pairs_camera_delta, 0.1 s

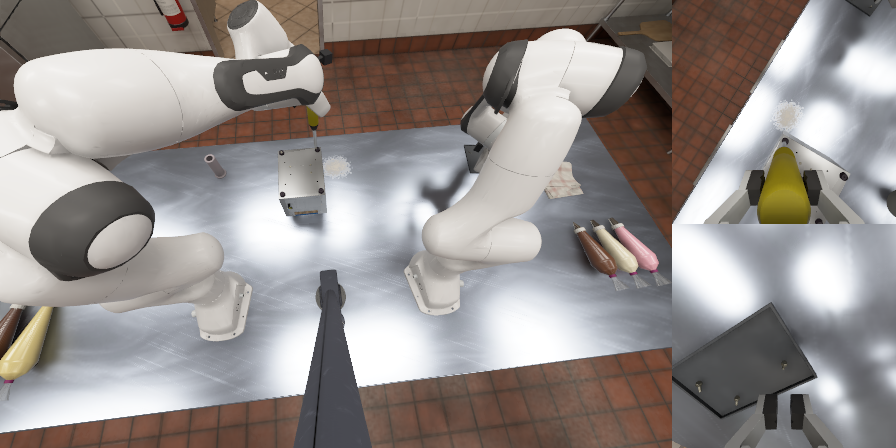R 589 -259 1019, 0 39 92, -53 78 -33, 11. L -68 -356 718, 37 10 93, 59 74 -31, 32. Camera 889, 0 -39 -92

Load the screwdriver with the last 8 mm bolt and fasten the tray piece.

R: position x=-1 y=-2 z=+0 rotation rx=-0.5 ry=+0.4 rz=+0.9 | L: position x=+2 y=+4 z=+3 rotation rx=+0.3 ry=+0.2 rz=+0.1 grip=-32
